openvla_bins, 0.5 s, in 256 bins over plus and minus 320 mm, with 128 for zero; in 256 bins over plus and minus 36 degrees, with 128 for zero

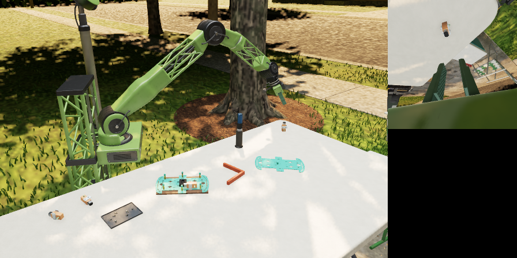R 570 -161 2017, 49 81 32, 9 -41 91, 29. Base. Camera 1641, -2 -91 -41

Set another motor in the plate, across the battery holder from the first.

128 137 131 128 128 128 72 128 128 128
